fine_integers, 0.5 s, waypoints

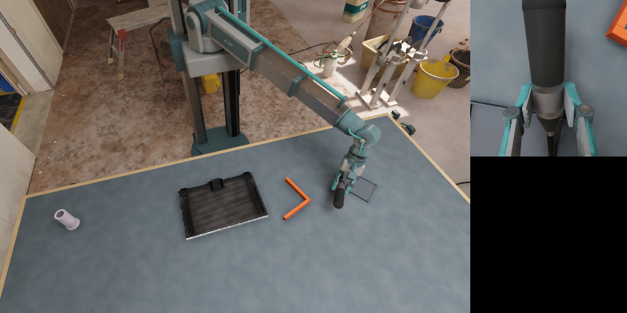R 798 320 54, 24 -25 -94, -65 -76 3, 34. Base. Camera 1177 -179 909, -59 14 -79, 27 96 -3
79791,31987,5397,27679,-10180,4763,3374,0,0,0

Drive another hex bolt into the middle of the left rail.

78908,32842,4707,25821,-10083,2911,0,-1,-1,0
